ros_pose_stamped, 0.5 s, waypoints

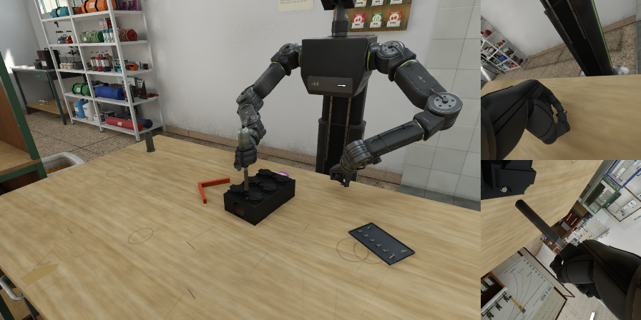R 752 -51 219, 96 -25 -10, 24 96 -16, 0, tips 31 55 85, 17 28 62, 5 26 63, -7 23 60, -18 23 59. L 375 171 24, -5 4 -100, 65 76 0, 0, tips 15 -33 90, 16 -45 91, 6 -36 57, -8 -35 50, -18 -34 45. Base. Camera 1338 426 577, -72 -55 -42, -59 81 -5
right_pose: {position: {x: 0.7517, y: -0.0508, z: 0.2190}, orientation: {x: 0.035, y: 0.740, z: -0.141, w: 0.657}}
right_gripper: {position: 0.0000}
right_thumb: {thumb_x: 0.0310, thumb_y: 0.0552, thumb_z: 0.0847}
right_index: {index_x: 0.0165, index_y: 0.0279, index_z: 0.0624}
right_middle: {middle_x: 0.0046, middle_y: 0.0262, middle_z: 0.0627}
right_ring: {ring_x: -0.0071, ring_y: 0.0225, ring_z: 0.0600}
right_little: {little_x: -0.0176, little_y: 0.0226, little_z: 0.0591}
left_pose: {position: {x: 0.3745, y: 0.1712, z: 0.0244}, orientation: {x: -0.344, y: -0.938, z: -0.011, w: 0.032}}
left_gripper: {position: 0.0000}
left_thumb: {thumb_x: 0.0149, thumb_y: -0.0333, thumb_z: 0.0897}
left_index: {index_x: 0.0157, index_y: -0.0455, index_z: 0.0909}
left_middle: {middle_x: 0.0055, middle_y: -0.0365, middle_z: 0.0566}
left_ring: {ring_x: -0.0080, ring_y: -0.0346, ring_z: 0.0502}
left_little: {little_x: -0.0180, little_y: -0.0342, little_z: 0.0455}
base: {forward: 0.0000, left: 0.0000, turn_left: 0.000}

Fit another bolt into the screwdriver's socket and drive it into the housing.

right_pose: {position: {x: 0.7149, y: -0.0241, z: 0.2200}, orientation: {x: 0.015, y: 0.774, z: -0.098, w: 0.625}}
right_thumb: {thumb_x: 0.0290, thumb_y: 0.0582, thumb_z: 0.0837}
right_index: {index_x: 0.0192, index_y: 0.0370, index_z: 0.0454}
right_middle: {middle_x: 0.0041, middle_y: 0.0382, middle_z: 0.0467}
right_ring: {ring_x: -0.0085, ring_y: 0.0364, ring_z: 0.0423}
right_little: {little_x: -0.0182, little_y: 0.0327, little_z: 0.0391}
left_pose: {position: {x: 0.3829, y: 0.1565, z: 0.0227}, orientation: {x: -0.267, y: -0.960, z: 0.021, w: -0.083}}
left_thumb: {thumb_x: 0.0149, thumb_y: -0.0344, thumb_z: 0.0892}
left_index: {index_x: 0.0159, index_y: -0.0432, index_z: 0.0894}
left_middle: {middle_x: 0.0055, middle_y: -0.0365, middle_z: 0.0567}
left_ring: {ring_x: -0.0081, ring_y: -0.0346, ring_z: 0.0502}
left_little: {little_x: -0.0173, little_y: -0.0343, little_z: 0.0448}
base: {forward: 0.0000, left: 0.0001, turn_left: 0.000}
